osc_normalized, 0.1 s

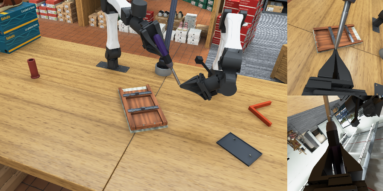R 381 86 313, 60 79 -13, -70 60 40, 27. L 365 174 174, 14 -81 -57, -98 -18 1, 0. Camera 1211 289 725, -77 -26 -59, -34 94 3

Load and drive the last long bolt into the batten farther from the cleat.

[0.000, 0.000, 0.000, 0.000, 0.000, 0.000, 0.55, -0.003, 0.000, -0.001, 0.000, 0.000, 0.000, 1.00]
